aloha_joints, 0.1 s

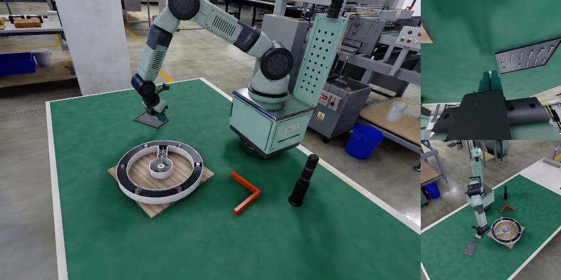R joints 34 58 5 99 -41 45 -25, 337 -327 59, -39 -24 -89, 50 -87 1, 6. Camera 659 572 616, -45 -68 -58, -85 52 6
[0.585, 1.014, 0.084, 1.734, -0.719, 0.778, -0.428, 0.06]

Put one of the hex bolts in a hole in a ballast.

[0.637, 0.936, 0.134, 1.861, -0.703, 0.617, -0.428, 0.00]
